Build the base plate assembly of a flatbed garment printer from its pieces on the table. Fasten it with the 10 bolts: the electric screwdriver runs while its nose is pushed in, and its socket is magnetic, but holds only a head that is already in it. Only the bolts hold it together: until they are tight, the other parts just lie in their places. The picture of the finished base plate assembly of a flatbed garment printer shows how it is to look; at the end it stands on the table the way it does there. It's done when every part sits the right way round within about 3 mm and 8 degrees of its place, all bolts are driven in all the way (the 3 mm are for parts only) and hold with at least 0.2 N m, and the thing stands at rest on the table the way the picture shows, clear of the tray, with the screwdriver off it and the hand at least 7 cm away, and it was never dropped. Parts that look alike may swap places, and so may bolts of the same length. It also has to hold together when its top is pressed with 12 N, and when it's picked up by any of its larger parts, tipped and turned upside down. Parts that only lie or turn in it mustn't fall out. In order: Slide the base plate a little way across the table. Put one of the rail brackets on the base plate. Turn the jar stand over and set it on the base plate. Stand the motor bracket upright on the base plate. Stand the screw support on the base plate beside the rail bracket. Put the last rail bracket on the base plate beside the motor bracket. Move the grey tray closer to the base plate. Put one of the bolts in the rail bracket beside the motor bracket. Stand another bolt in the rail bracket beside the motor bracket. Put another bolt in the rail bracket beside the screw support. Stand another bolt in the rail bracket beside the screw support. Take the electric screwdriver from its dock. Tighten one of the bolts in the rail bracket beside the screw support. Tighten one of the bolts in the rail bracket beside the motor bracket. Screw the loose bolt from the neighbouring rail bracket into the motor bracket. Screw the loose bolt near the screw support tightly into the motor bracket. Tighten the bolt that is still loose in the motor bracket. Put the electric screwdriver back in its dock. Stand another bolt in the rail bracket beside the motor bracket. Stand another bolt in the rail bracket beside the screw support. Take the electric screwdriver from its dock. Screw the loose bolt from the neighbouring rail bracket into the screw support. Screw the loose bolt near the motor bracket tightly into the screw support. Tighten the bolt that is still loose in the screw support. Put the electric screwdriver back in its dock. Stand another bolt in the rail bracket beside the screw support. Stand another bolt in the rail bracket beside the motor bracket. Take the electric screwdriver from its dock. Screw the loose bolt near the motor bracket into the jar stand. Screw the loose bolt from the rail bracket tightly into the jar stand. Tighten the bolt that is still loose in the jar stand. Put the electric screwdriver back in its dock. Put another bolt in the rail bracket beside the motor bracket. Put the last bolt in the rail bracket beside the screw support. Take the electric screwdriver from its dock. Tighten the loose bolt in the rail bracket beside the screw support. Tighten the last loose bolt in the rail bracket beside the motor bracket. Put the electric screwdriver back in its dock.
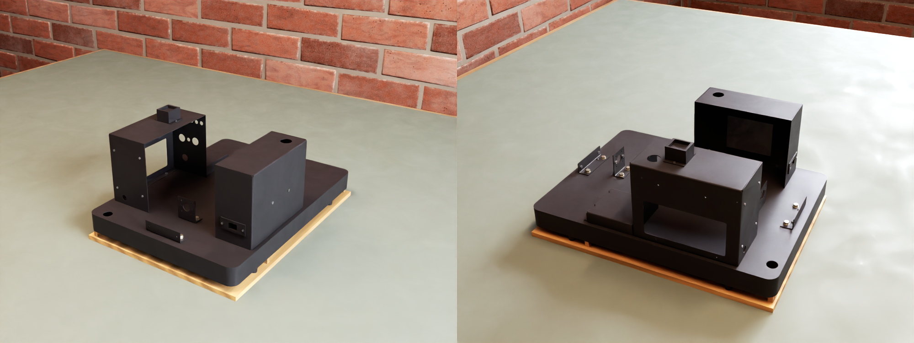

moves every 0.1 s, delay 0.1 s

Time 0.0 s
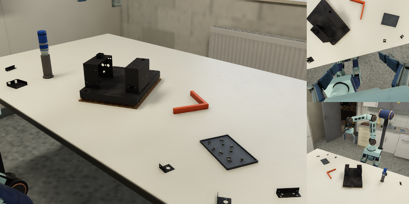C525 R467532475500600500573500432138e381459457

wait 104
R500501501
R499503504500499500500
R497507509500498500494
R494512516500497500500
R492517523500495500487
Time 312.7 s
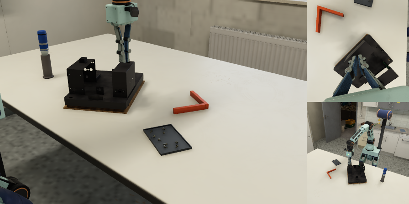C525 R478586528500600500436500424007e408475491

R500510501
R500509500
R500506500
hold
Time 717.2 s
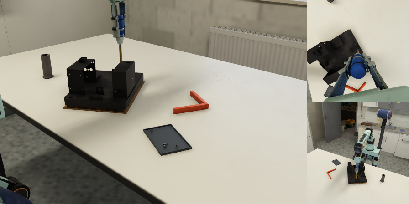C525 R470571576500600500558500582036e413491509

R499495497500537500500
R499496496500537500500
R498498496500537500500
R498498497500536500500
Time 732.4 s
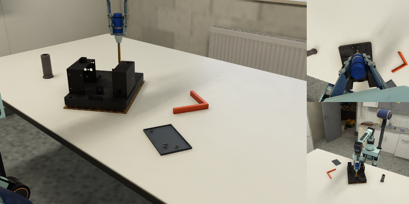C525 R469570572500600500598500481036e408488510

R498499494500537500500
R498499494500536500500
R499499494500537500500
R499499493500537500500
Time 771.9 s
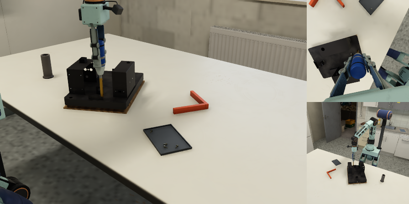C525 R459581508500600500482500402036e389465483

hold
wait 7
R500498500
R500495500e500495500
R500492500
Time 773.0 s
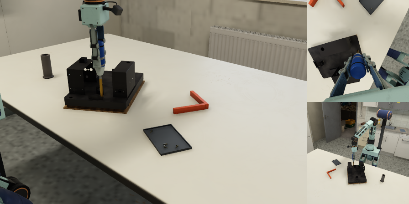C525 R459581508500600500482500402036e389464483

hold
hold
hold
hold
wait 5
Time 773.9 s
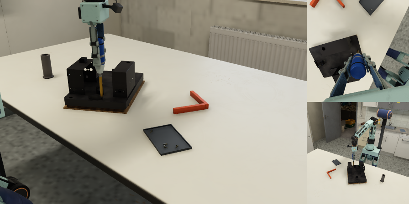C525 R459580508500600500482500402036e389464483

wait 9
R500498500
R500495500
R500490501
R500485507
R500482515
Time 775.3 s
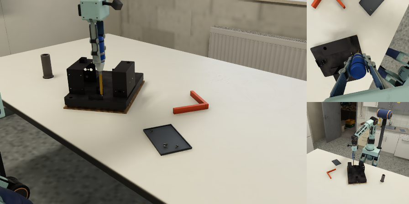C525 R459575510500600500482500402036e388463481

R501483526
R502487535
R502493545
R502497551
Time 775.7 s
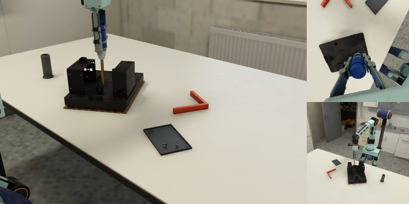C525 R460570524500600500482500402036e388466488

R502499552
R502499551
R503499550
R504500547
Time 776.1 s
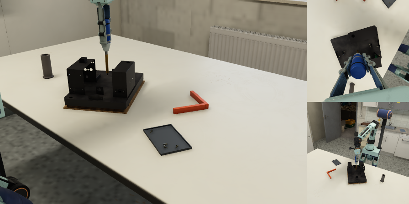C525 R461570550500600499482499402036e391473501

R504499542
R503498536
R502498526
R501500516
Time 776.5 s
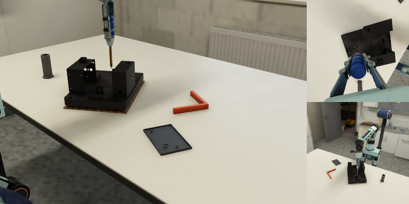C525 R462570563500600499482499402036e395481510

R500499507
hold
hold
hold
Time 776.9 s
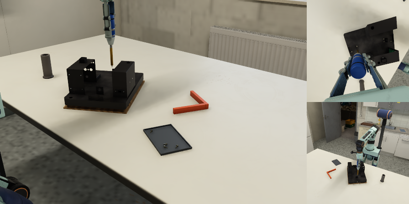C525 R462570565500600500482500402036e395482511

hold
hold
hold
hold
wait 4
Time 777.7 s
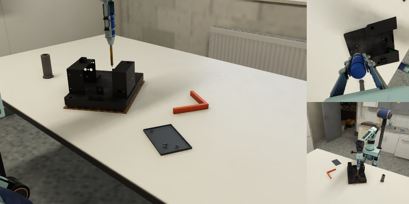C525 R462570565500600500482500402036e395482511

hold
hold
hold
hold
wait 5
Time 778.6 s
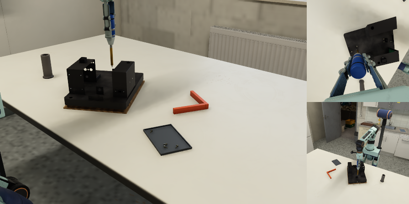C525 R462570565500600500482500402036e395482511

hold
hold
hold
hold
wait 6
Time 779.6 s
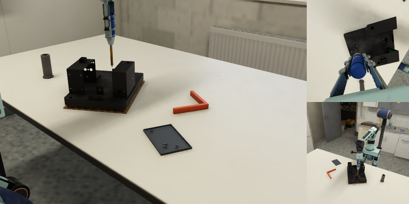C525 R462570565500600500482500402036e395482511

hold
hold
hold
hold
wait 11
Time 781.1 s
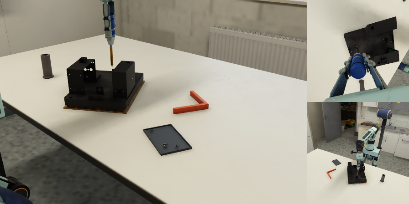C525 R462570565500600500482500402036e395482511

R500501500
R500505499
R500510499
R500514499
R500515499
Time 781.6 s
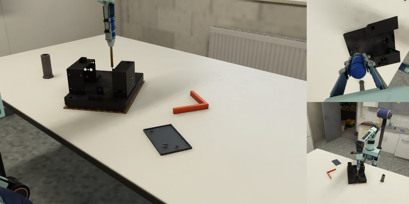C525 R462574565500600500482500402036e395483512

R500513500e499502506
R500509501
R500506501
R500503501
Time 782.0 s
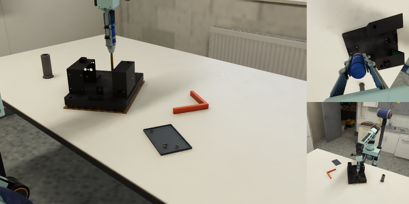C525 R462579565500600500482500402036e395484514

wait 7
R500498499
hold
hold
hold
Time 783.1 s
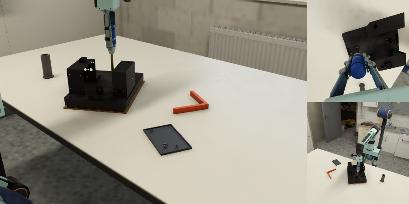C525 R462580565500600500482500402036e395484514

hold
hold
hold
hold
R500498500
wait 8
R500501499
R500503499
hold
hold
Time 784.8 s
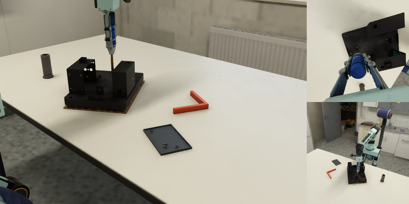C525 R462580565500600500482500402036e396484514

hold
hold
hold
hold
